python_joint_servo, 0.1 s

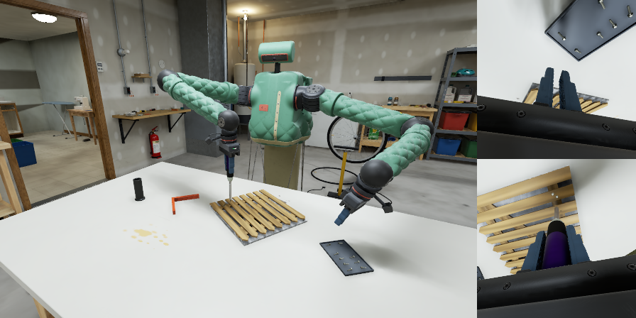R joints 103 21 -112 102 -82 71 -69, 733 50 190, -1 0 -100, -56 -83 0, 30. L joints 56 69 -65 93 -81 75 89, 751 509 85, 0 -39 -92, 95 -29 13, 10. Torso joints 672. Base. Camera 1536 540 539, -83 -46 -31, -48 88 0
right.servo_j([1.790, 0.373, -1.948, 1.772, -1.423, 1.240, -1.208])
right.gripper.move(0.030)
left.servo_j([0.984, 1.205, -1.140, 1.618, -1.405, 1.306, 1.554])
left.gripper.move(0.010)
torso.move(0.672)
base.move(0.000, 0.000, 0.000)

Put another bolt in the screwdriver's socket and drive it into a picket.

right.servo_j([1.789, 0.373, -1.948, 1.774, -1.425, 1.238, -1.207])
right.gripper.move(0.019)
left.servo_j([1.034, 1.157, -1.182, 1.567, -1.555, 1.351, 1.941])
